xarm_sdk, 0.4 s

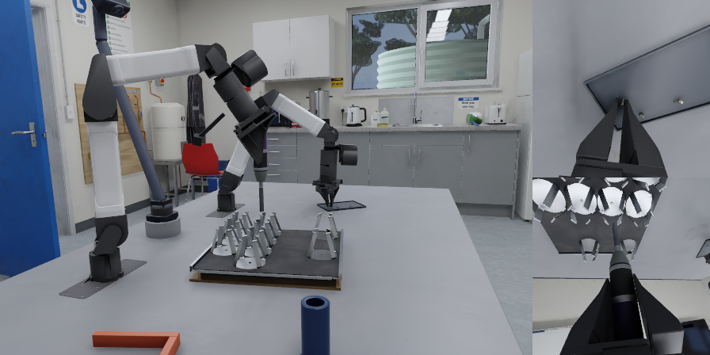R 331 -79 235, 49 25 -83, -45 90 0, 33. L 408 420 16, -3 -4 -100, 100 -3 -3, 11. Camera 672 -941 344, -34 93 -16, 94 34 -3
right.set_servo_cartesian([330.6, -79.2, 235.1, 179.8, 33.4, -153.6])
right.set_gripper_position(373)
left.set_servo_cartesian([408.5, 419.6, 15.5, -178.3, 2.1, 88.5])
left.set_gripper_position(124)

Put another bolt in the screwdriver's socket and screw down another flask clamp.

right.set_servo_cartesian([330.4, -79.2, 234.9, 179.8, 33.5, -153.7])
right.set_gripper_position(260)
left.set_servo_cartesian([409.7, 419.9, 16.5, -178.1, 2.1, 88.5])
left.set_gripper_position(239)
